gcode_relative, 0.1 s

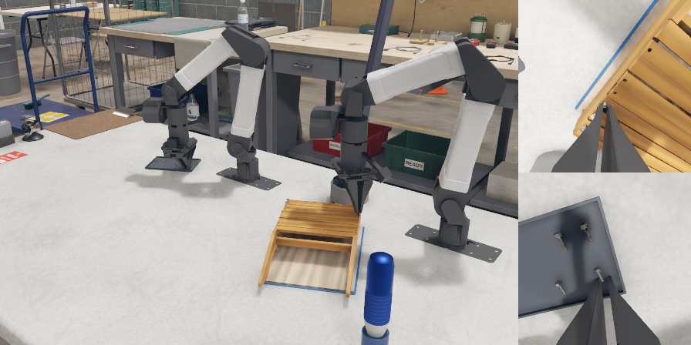R 117 -490 15, 0 1 -100, -39 92 1, 9. L 186 130 84, -3 0 -100, 76 -65 -2, 6. Camera 1151 657 618, -71 -59 -38, -64 77 -2

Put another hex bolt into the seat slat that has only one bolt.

T1 G91 G1 X0.0 Y0.0 Z0.0 A0.1 B0.0 C-0.1 S9.0
T2 G91 G1 X-0.4 Y-0.1 Z-1.4 A0.4 B0.2 C-0.2 S2.0
